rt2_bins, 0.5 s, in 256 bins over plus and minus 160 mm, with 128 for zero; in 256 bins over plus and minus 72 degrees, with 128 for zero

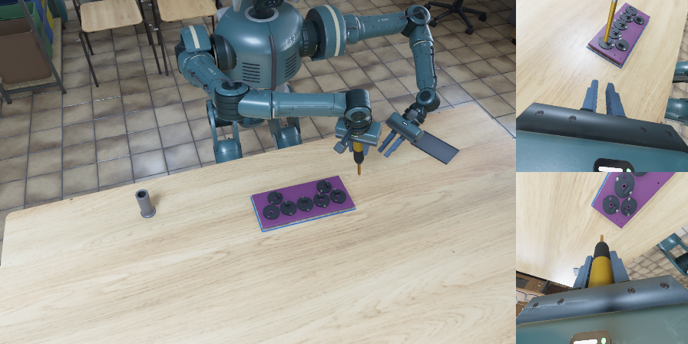R 450 157 238, -12 30 -95, -69 -71 -14, 30. L 383 317 108, 26 -71 -66, -94 -34 0, 15. Base. Camera 1074 -352 1031, -61 20 -77, 31 95 1

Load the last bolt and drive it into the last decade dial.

0 147 109 110 101 117 158 255 110 178 140 128 128 128 219 128 128 128
